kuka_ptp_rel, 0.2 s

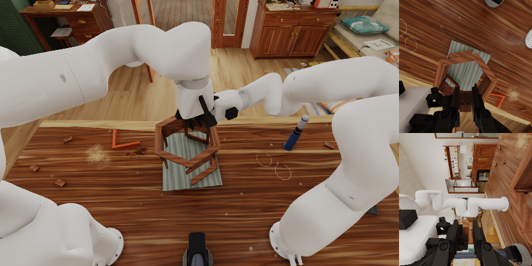R joints 26 5 -18 127 80 103 -43, 386 -21 335, -42 91 0, 0 0 -100, 24. L joints 64 -8 -13 104 -2 84 -104, 339 -5 356, -1 0 -100, -42 91 1, 21. Camera -83 -3 804, 64 -2 -77, -4 -100 0

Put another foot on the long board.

R: PTP_REL {A1 -2.56, A2 0.34, A3 -2.06, A4 -2.46, A5 -4.59, A6 2.69, A7 0.24}
L: PTP_REL {A1 0.04, A2 -0.52, A3 0.11, A4 1.35, A5 -0.10, A6 -0.84, A7 -0.30}
L: GRIP(0.1)
